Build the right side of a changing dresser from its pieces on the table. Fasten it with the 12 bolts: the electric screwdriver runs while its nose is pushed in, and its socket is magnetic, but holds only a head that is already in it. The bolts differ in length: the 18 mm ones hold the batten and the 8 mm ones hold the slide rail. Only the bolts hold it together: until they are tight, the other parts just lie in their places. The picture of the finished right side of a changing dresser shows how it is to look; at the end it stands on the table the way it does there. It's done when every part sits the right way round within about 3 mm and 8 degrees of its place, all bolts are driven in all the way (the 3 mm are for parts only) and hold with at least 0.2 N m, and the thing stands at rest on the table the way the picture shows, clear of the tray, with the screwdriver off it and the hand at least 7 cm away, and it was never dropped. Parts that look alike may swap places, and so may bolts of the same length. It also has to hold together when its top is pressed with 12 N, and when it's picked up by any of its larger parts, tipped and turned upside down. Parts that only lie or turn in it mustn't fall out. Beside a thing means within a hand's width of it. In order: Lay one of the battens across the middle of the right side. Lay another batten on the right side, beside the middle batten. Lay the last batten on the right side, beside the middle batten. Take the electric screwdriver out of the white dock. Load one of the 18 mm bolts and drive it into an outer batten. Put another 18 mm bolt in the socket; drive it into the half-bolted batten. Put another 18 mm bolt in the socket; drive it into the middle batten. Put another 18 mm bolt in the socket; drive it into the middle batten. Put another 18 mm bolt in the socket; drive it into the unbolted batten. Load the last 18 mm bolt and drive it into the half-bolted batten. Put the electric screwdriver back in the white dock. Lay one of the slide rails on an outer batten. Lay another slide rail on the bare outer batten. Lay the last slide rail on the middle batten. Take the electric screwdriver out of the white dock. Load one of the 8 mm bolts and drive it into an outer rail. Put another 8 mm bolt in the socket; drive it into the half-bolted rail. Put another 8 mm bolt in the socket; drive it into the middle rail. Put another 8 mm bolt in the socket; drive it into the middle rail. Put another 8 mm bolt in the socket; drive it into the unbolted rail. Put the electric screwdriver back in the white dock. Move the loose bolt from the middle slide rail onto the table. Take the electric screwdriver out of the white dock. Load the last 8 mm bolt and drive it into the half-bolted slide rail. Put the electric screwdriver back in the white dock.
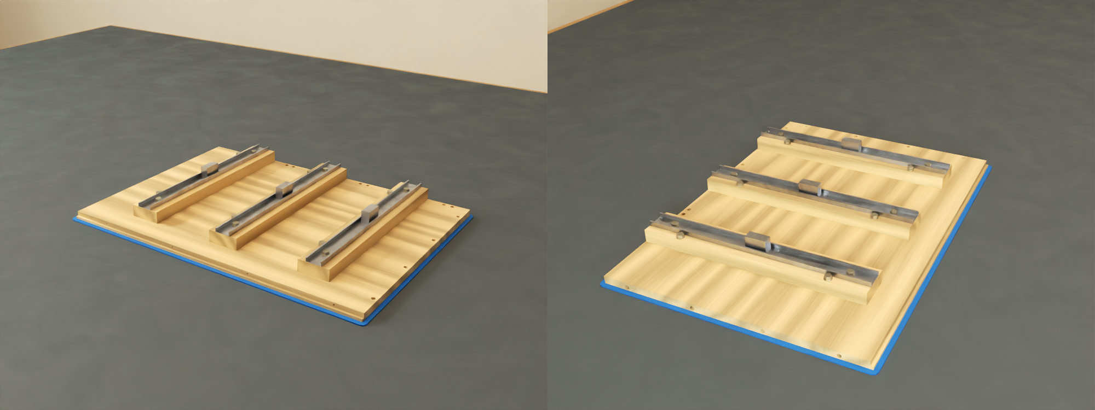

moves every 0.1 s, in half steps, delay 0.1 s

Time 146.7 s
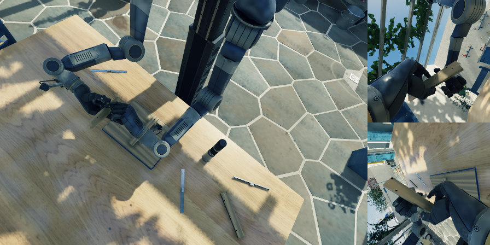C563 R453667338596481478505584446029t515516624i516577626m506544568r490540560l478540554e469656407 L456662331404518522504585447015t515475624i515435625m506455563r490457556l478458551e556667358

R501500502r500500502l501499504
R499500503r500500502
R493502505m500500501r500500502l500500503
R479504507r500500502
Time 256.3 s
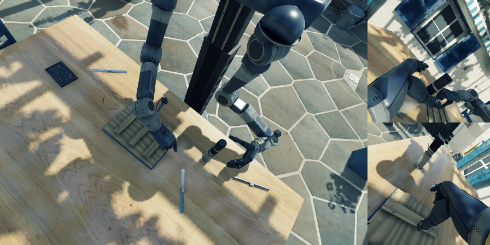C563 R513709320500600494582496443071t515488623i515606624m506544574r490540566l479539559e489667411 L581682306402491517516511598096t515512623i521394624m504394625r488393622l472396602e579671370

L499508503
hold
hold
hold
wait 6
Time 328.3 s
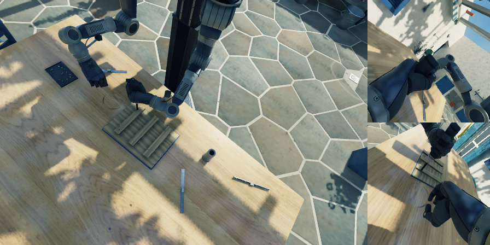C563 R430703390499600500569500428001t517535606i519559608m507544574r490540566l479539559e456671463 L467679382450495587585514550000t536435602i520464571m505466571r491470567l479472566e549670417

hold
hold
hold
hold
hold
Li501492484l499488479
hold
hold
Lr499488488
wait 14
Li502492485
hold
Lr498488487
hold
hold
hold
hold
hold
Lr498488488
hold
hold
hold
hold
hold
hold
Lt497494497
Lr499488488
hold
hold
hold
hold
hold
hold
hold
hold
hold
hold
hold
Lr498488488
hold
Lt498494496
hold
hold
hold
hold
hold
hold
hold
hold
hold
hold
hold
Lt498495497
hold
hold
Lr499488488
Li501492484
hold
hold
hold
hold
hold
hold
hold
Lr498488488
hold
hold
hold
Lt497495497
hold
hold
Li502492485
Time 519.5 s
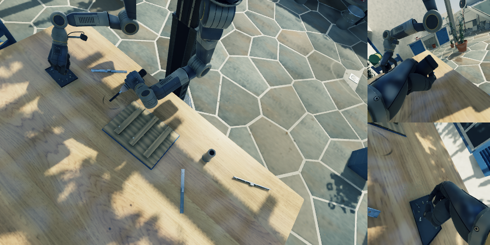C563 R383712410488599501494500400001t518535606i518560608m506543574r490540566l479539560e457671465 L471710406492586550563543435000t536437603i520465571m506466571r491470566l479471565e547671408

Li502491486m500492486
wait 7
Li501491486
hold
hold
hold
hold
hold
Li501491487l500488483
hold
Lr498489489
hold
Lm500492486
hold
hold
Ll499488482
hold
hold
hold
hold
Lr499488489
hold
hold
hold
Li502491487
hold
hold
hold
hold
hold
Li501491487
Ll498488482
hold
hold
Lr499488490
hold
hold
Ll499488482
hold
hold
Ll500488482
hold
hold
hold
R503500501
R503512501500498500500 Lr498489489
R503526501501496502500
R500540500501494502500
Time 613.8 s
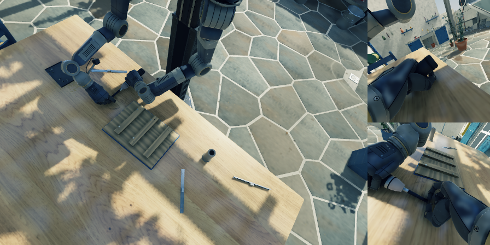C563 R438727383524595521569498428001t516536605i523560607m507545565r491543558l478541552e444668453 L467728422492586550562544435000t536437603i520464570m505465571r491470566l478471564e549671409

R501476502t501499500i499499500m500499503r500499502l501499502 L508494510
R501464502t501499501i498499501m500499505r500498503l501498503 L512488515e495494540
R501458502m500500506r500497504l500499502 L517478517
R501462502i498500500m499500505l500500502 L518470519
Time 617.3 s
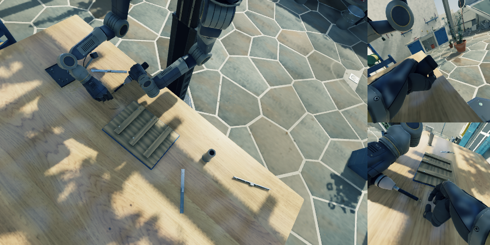C563 R438717383524595521569498428002t517535606i518559608m507544574r490540566l479539559e444668453 L472721427492586550562544435000t536437603i520464570m505466570r491470566l479471564e548668424

hold
hold
Lm500490489
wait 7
Li501492486
hold
hold
hold
L502496499
R499492504497500503500 L503486497500498500500
R495484508495500508500 L505474492502496499500r499489489
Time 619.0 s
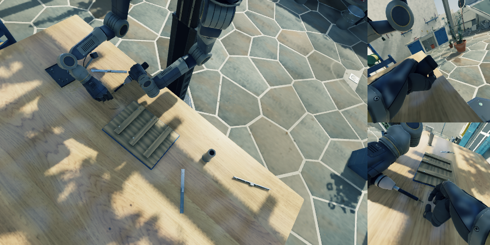C563 R438717383524595521569498428002t517535606i518559608m507544574r490540566l479539559e444668453 L472721427492586550562544435000t536437603i520464570m505466570r491470566l479471564e548668424

R488470515488500515500 L508454482510492498500
R484456521482500521500 L513434470516488498500
R482450526479500525500 L517422460522482496500l499489482e484496514
R482450526481500524500 L520418455530480494500
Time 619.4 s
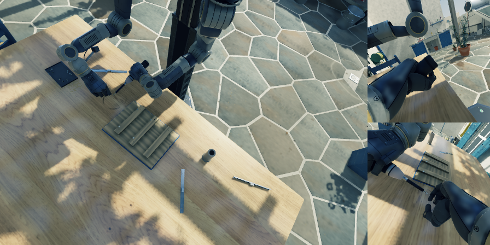C563 R435711386514598512569499428002t517535606i518559608m507544574r490540566l479539559e449670458 L473711422490582557567548443000t536437603i520464570m505466570r491470566l479471564e548667427

R485462518485500518500 L522420449531478493500
R491478510491500510500 L525424446531478493500e493502492
R496490506496500506500 L524426442531478493500e506506481
L525426440531478493500e508508476
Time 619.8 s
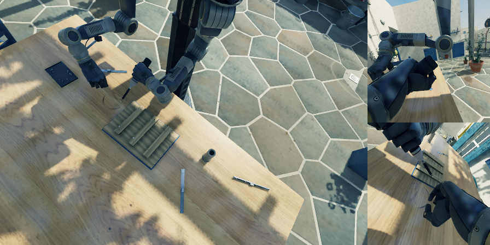C563 R431703389500600500569500428002t517535606i518559608m507544574r490540566l479539559e454671463 L478693412482567572577555468000t536437603i520464570m505466570r491470566l478471564e545666428

L526428437531478493500
L528432437530478494500
L527436435530478494500
L529438432532478495500
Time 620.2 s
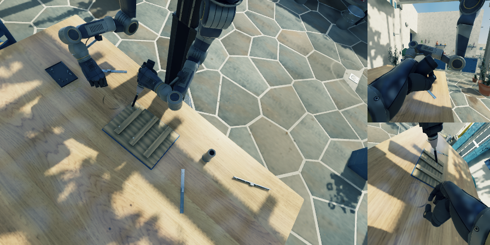C563 R430703390499600500569501428002t517535606i518559608m507544574r490540566l479539559e455671464 L483676398472549583583555496000t536437603i520464570m505466570r491470566l478471564e544668424

L532440429532476495500
L533444426531476493500
L533452426533476492500
L535460426535476492500
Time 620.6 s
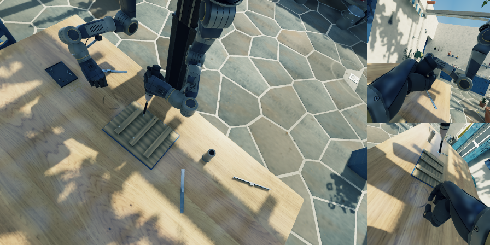C563 R430703390499600500569501428002t517535606i518559608m507544574r490540566l479539559e455671464 L489663382458529586584548525000t536437603i520464570m505466570r491470566l478471564e542669418

L535472421535474492500
L535486419538472493500l500488482
L533510426538472493500
L529532434533474492500
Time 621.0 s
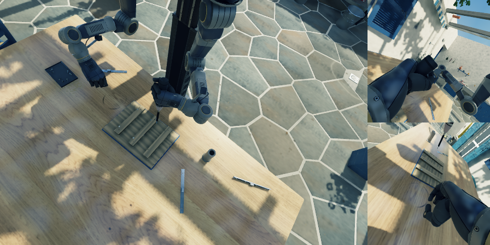C563 R430703390499600500569501428002t517535606i518559608m507544574r490540566l479539559e455671464 L496656364442507581578532553000t536437603i520464570m505466570r491470566l478471564e542671412

L523546451525482493500
L516550469515488495500
L508544487507494495500
L502532499501498497500
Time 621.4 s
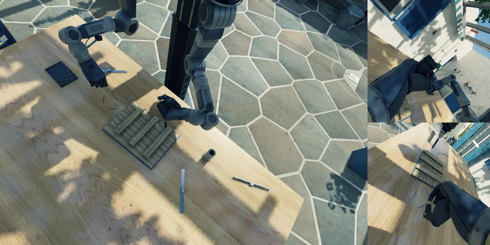C563 R430703390499600500569501428002t517535606i518559608m507544574r490540566l479539559e455671464 L501665352430493572570515570000t536437603i520464570m505466570r491470566l479471564e542671409

L499520504
L499512504
L501504502
hold
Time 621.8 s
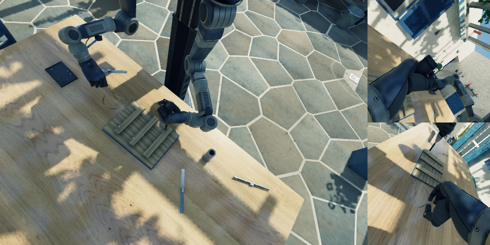C563 R430703390499600500569501428002t517535606i518559608m507544574r490540566l479539559e455671464 L501670351430493571570514570000t536437603i520464570m505466570r491470566l479471564e542671408

L501498502
hold
hold
Ll499489482
hold
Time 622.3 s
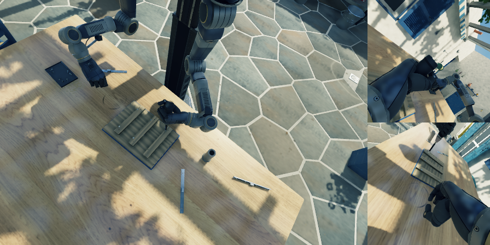C563 R430703390499600500569501428002t517535606i518559608m507544574r490540566l479539559e455671464 L501671351430493571570514570000t536437603i520464570m505466570r491470566l479471564e542671408

hold
hold
Lm500490488
hold
hold
hold
hold
hold
Lm500490489
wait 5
Ll500488482
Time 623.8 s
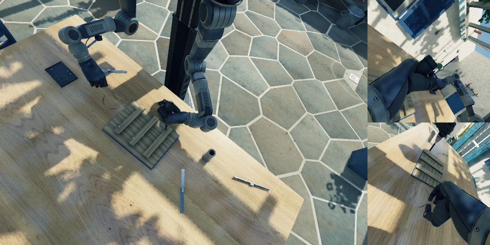C563 R430703390499600500569501428002t517535606i518559608m507544574r490540566l479539559e455671464 L501671351430493571570514570000t536437603i520464570m506466570r491470566l478471564e542671408

hold
hold
hold
hold
Lr498489489
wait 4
Lr499489489
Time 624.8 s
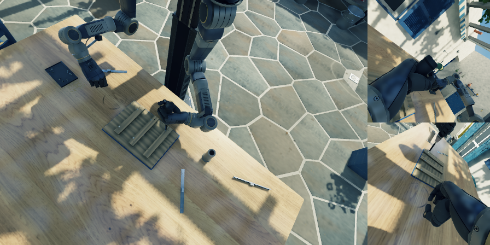C563 R430703390499600500569501428002t517535606i518559608m507544574r490540566l479539559e455671464 L501671351430493571570514570000t536437603i520464570m506466570r491470566l479471564e542671408

hold
Ll499489482
hold
hold
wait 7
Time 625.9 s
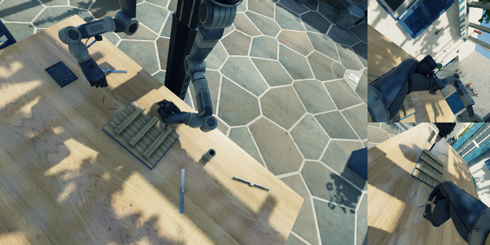C563 R430703390499600500569501428002t517535606i518559608m507544574r490540566l479539559e455671464 L501671351430493571570514570000t536437603i520464570m506466570r491470566l478471564e542671408

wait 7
Ll500488482
hold
Lm499490489
hold
hold
hold
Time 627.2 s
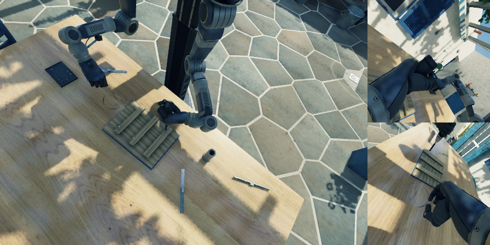C563 R430703390499600500569501428002t517535606i518559608m507544574r490540566l479539559e455671464 L501671351430493571570514570000t536437603i520464570m505466570r491470566l479471564e542671408

hold
Lm500490489
L499500504
L498502505499500498500
L498504505
L498504505l499489482
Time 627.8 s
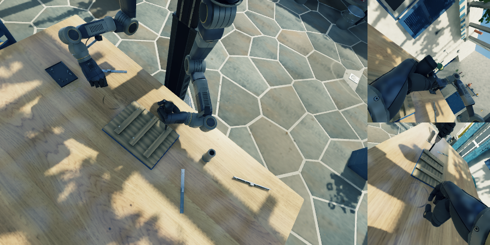C563 R430703390499600500569501428002t517535606i518559608m507544574r490540566l479539559e455671464 L501671352430493571570513570000t536437603i520464570m505466570r491470566l479471564e542671408

L498504505
L499506503
L501506502
hold
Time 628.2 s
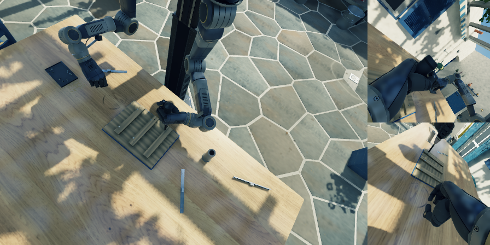C563 R430703390499600500569501428002t517535606i518559608m507544574r490540566l479539559e455671464 L501673352430493571570514570000t536437603i520464570m505466570r491470566l478471564e542671409

L501500502r499489489
L501500502
L501500502
L501500502
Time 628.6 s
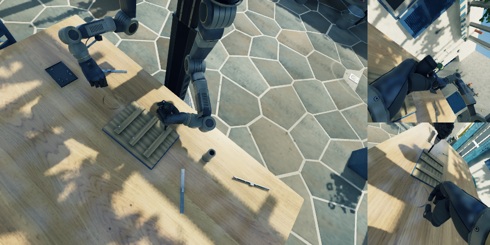C563 R430703390499600500569501428002t517535606i518559608m507544574r490540566l479539559e455671464 L501674352430493571570513570000t536437603i520464570m505466570r491470566l478471564e542671409

L501502502
L501502502
L503500501
hold
